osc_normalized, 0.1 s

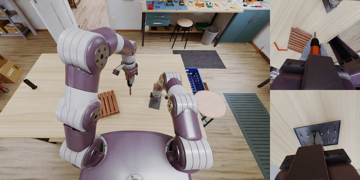R 504 -160 777, 0 0 -100, 98 -22 0, 7. L 448 43 1150, -1 0 -100, -81 -59 1, 31. Base. Camera 15 1 1694, 55 1 -83, 2 -100 0

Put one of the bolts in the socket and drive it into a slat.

[0.001, 0.002, -0.006, 0.000, 0.000, 0.000, 0.82, 0.000, 0.000, 0.000, 0.000, 0.000, 0.000, 1.00, 0.000, 0.000, 0.000]
